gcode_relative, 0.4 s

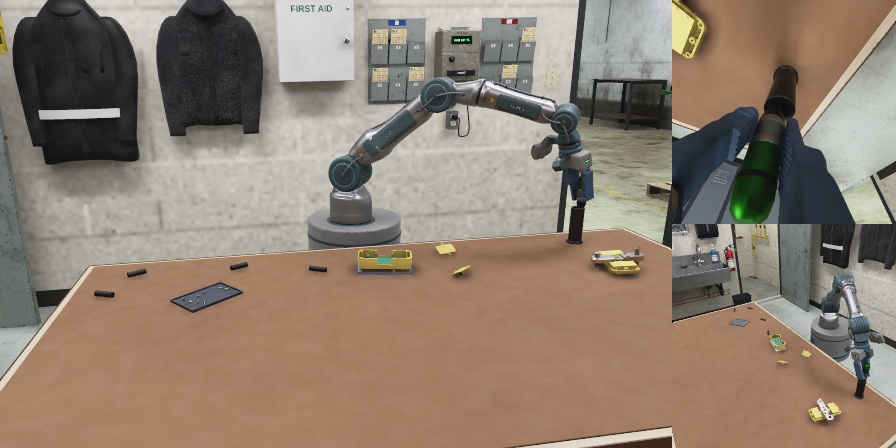R 25 740 146, -20 23 -95, -78 -63 1, 29. Base. Camera 1810 648 550, -89 -35 -28, -36 93 -2

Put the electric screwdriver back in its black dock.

G91 G1 X-2.0 Y-2.3 Z-0.2 A0.0 B0.0 C0.0 S0.1
